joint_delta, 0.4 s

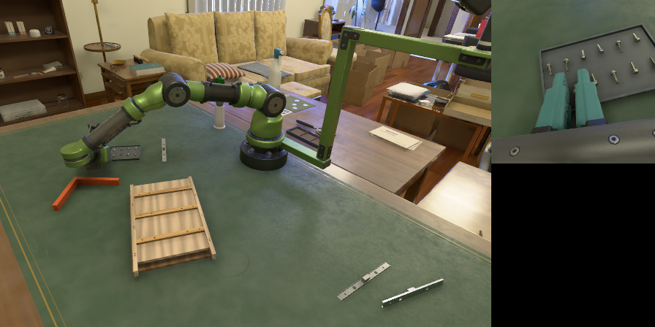R joints 16 72 -5 53 -83 103 -84, 428 -329 781, -54 -68 -50, -79 62 0, 13. Camera 721 629 1331, -60 -60 -53, -73 69 5

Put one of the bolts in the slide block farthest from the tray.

R500500501500501499501487
